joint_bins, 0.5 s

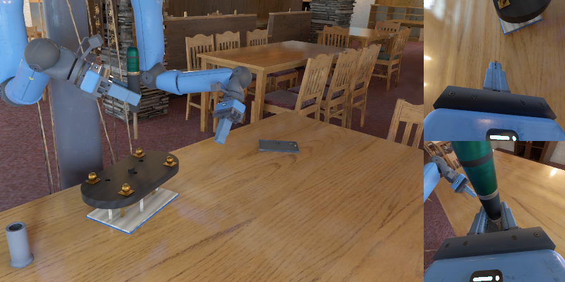R joints -3 -6 130 52 -84 133, 446 -17 308, 38 81 -45, 91 -42 0, 30. L joints 34 -4 106 44 -101 61, 428 268 129, 35 -60 -72, -92 -6 -39, 2. Torso joints 724. Base. Camera 1291 -403 573, -74 55 -38, 58 81 3

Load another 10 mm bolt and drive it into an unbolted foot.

130 132 124 129 126 128 0 84 116 122 182 157 185 0 128 128 128 128
